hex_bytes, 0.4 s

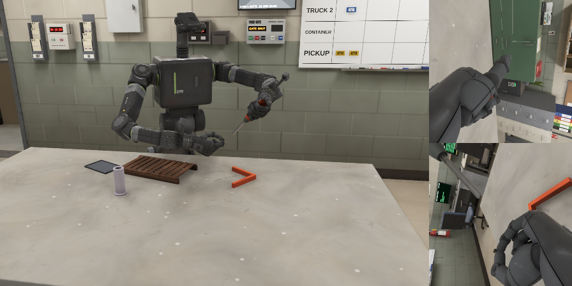R 22 458 1479, 67 -10 73, 68 46 -57, 0, tips 18 39 106, 20 51 108, 7 45 63, -10 43 56, -22 42 51. L 115 267 1286, -79 -27 -55, -30 -62 73, 0, tips 67 -94 79, 22 -45 76, 5 -39 71, -12 -38 70, -29 -49 75. Base. Camera 618, 0 31 95, 100 1 0

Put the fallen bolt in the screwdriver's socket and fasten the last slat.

71B9517B9669A0BA2AFFF800800800800800800800800800800800800800800800800800800800800800FFF800800800800800800800800800800800800800800800800800800
